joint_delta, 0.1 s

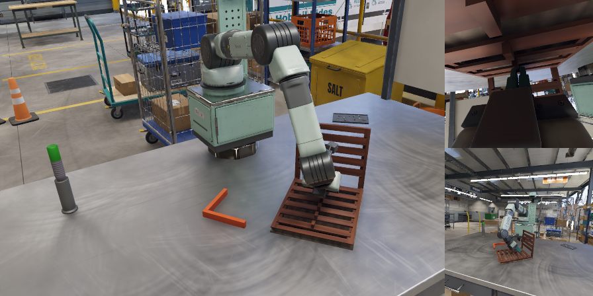R joints 5 72 1 78 33 68 24, 454 50 40, -45 55 -71, -78 -63 1, 7. Camera 1164 -625 656, -80 40 -44, 47 88 -6

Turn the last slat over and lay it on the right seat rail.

R500500500500500500500515
